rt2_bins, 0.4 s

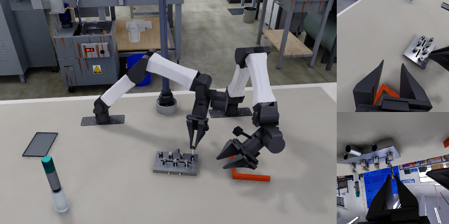R 364 74 78, 79 -33 -51, 38 93 -1, 14. L 467 160 91, 21 -74 -64, -96 -27 -1, 45. Camera 1211 -80 847, -81 6 -58, 8 100 -1

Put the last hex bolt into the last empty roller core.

0 130 127 125 128 128 127 220 128 128 128 128 128 128 100
